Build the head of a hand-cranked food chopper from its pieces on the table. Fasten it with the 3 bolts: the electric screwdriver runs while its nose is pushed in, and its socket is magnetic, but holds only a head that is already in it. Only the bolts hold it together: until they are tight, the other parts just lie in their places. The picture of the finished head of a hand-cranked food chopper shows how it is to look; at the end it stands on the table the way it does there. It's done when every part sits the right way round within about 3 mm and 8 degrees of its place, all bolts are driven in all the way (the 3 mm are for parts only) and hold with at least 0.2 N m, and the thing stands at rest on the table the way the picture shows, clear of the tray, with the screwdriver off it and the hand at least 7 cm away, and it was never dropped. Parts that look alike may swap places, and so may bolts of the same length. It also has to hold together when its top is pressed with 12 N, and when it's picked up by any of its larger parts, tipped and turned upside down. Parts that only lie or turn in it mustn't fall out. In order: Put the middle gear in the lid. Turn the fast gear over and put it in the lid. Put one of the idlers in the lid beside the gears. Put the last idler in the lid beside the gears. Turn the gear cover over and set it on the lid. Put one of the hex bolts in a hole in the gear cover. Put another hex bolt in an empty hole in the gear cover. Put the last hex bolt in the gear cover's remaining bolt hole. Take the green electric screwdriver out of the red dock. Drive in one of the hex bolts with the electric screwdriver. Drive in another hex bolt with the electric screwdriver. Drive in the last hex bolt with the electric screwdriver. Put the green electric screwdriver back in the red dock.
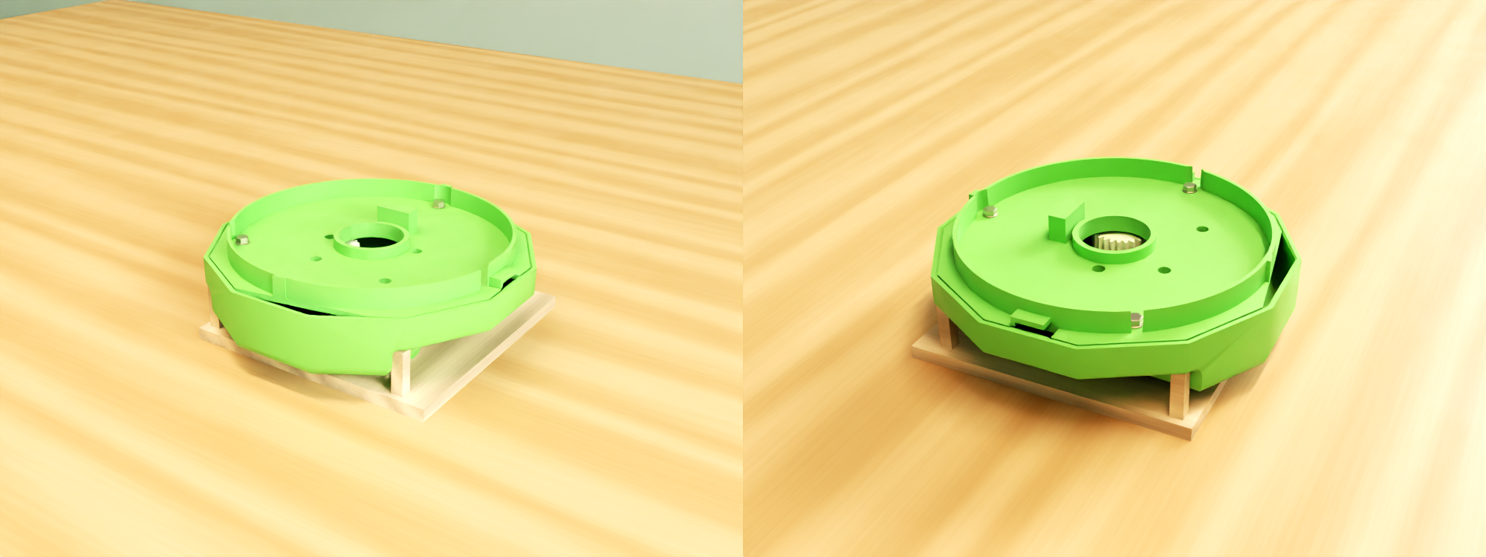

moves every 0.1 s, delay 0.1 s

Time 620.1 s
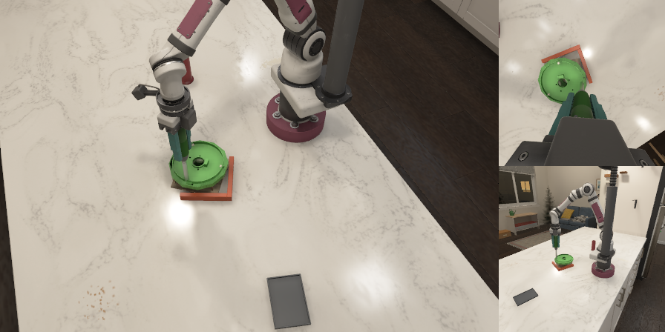C553 R462700410498600495454494411030

R506501512492500503500
R505501511491500503500
R505502510491500503500
R504502509492500503500
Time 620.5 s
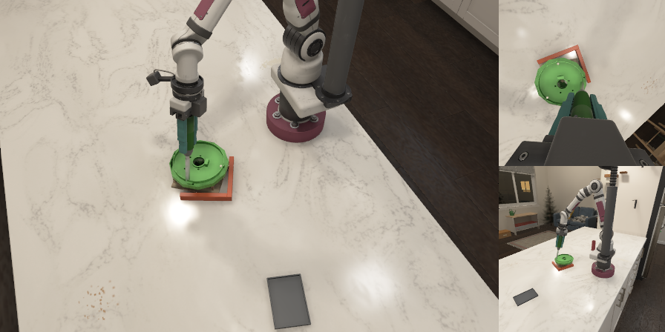C553 R464700415490597477455475414030

R503502507494499503500
R501501503
R499499500
R499498500500500500500
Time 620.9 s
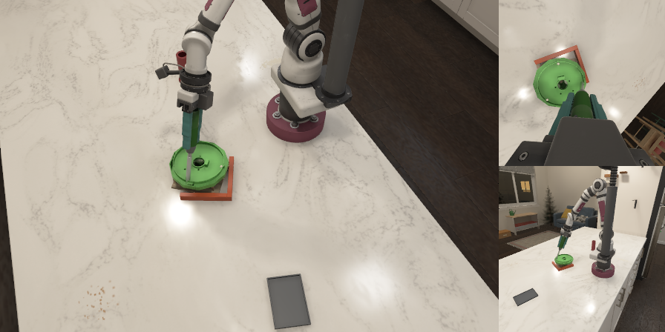C553 R465701417486593467457465417030

R500497500
R500497501
R501497501
R501495501
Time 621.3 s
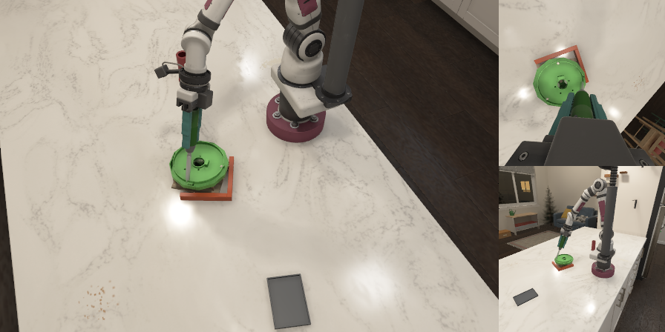C553 R465700417486593467457465417030

R502493502
R506490504502500499500
R512489504506500497500
R519492502511500494500
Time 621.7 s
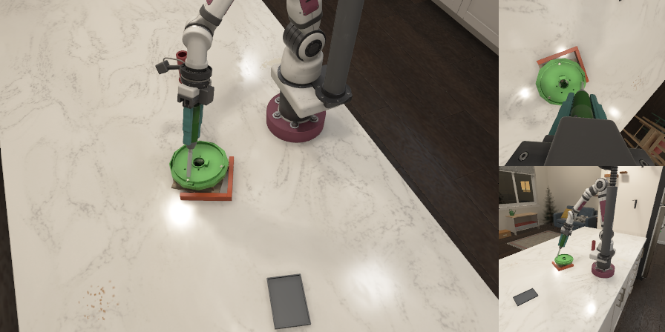C553 R466697419487594468457466417029

R524495501515500493500
R526495500516500493500
R524496500515500493500
R518499500511500494500
